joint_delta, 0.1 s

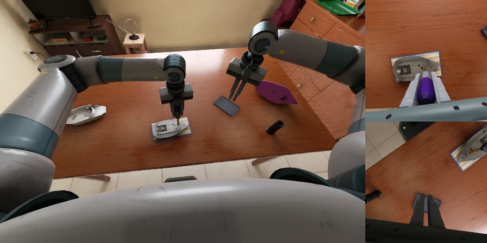R joints 77 55 -77 122 -95 96 -74, 507 -283 219, 0 0 -100, 65 76 0, 9. L joints 78 16 -90 112 -103 92 -76, 485 -17 152, 2 0 -100, 12 -99 0, 29. Torso joints 741. Base. Camera 123 -8 690, 50 -5 -86, -9 -100 0

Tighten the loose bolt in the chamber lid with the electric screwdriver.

R500500500500500500500501 L498500498498497499498490 B500500500
